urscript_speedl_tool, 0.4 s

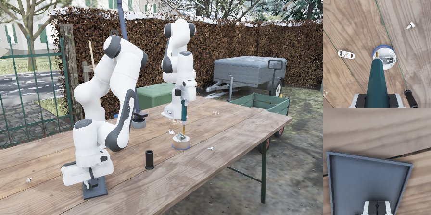R -305 605 838, 0 100 0, -88 0 -48, 2. L 129 374 1280, 0 100 -1, 35 -1 -94, 28. Camera 1387, 0 30 95, 100 0 0

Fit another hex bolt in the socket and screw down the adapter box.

speedl(in_tool([0.034, -0.052, -0.076, 0.10, 0.03, -0.39]), a=5) # right
rq_move(255) # right
speedl(in_tool([0.000, 0.000, 0.006, 0.00, 0.00, 0.00]), a=5) # left
rq_move(254) # left
